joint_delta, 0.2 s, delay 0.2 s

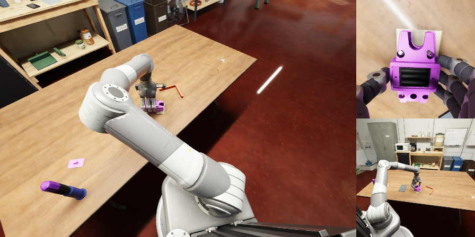R joints -59 57 -63 92 33 78 151, 624 193 53, -1 0 -100, -98 18 1, 76, tips 0 -53 175, 30 45 178, 0 46 178, -30 45 178. Torso joints 650. Base. Camera 10 143 748, 56 -11 -82, -19 -98 0

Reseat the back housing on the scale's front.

R498494496498491507501485t500526496i500486498m500483498r500485498
